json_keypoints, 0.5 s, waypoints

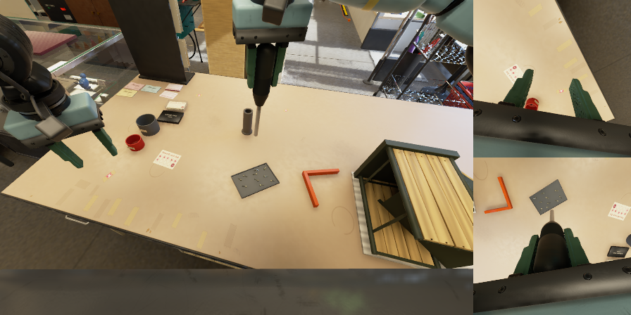R 522 -53 379, 0 0 -100, -13 99 0, 36. L 419 296 270, 0 0 -100, -49 87 0, 56. Base. Head 0 52. Camera 178 -1 569, 62 0 -79, 0 -100 0
{"right": {"points": [521.6, -53.2, 499.4, 525.2, -80.3, 379.2, 517.9, -24.9, 379.5]}, "left": {"points": [418.9, 296.1, 389.5, 400.2, 329.5, 269.6, 437.5, 263.5, 269.4]}, "base": [0.0, 0.0, 0.000], "head": [-0.002, 0.908]}

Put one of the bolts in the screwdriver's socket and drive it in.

{"right": {"points": [521.5, -51.8, 500.6, 524.5, -74.3, 380.5, 518.5, -28.8, 380.6]}, "left": {"points": [418.7, 297.4, 389.3, 400.1, 330.4, 269.3, 437.3, 264.4, 269.3]}, "base": [-6.3, -45.3, -0.165]}
